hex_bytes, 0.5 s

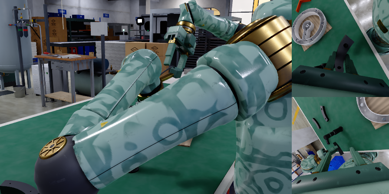R 91 111 830, -30 84 -46, 61 54 58, 60. L 54 251 665, 31 82 48, 39 35 -85, 27. Base. Camera 417, 0 25 97, 100 -1 0

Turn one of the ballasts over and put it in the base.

7A7721810C0F6E195D74C93E5DB656ACBB0C9AAD78800800800
